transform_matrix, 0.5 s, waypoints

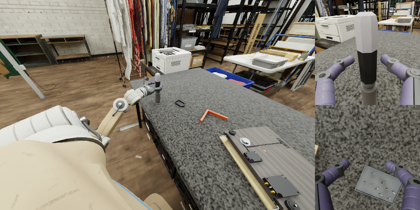R 494 -476 880, 30 -12 -95, -33 -94 2, 65, tips 0 -41 146, 0 40 147. L 551 522 923, 97 20 -11, 20 -98 0, 47, tips 0 32 146, 0 -32 147. Base. Head 45 39. Camera 94 61 1265, 55 55 -63, 71 -71 0
right matrix: 0.895 -0.332 0.298 0.494 -0.310 -0.943 -0.120 -0.476 0.321 0.015 -0.947 0.880; gripper: 0.065; thumb: 0.000 -0.041 0.146; index: 0.000 0.040 0.147
left matrix: 0.107 0.205 0.973 0.551 0.022 -0.979 0.204 0.522 0.994 0.000 -0.109 0.923; gripper: 0.047; thumb: 0.000 0.032 0.146; index: 0.000 -0.032 0.147
base: 0.000 0.000 0.000
head: 0.786 0.677

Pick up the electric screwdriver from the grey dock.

right matrix: 0.894 -0.332 0.299 0.494 -0.310 -0.943 -0.121 -0.476 0.322 0.015 -0.947 0.880; thumb: 0.000 -0.042 0.146; index: 0.000 0.041 0.147
left gripper: 0.028; thumb: 0.000 0.023 0.146; index: 0.000 -0.021 0.147
head: 0.784 0.676
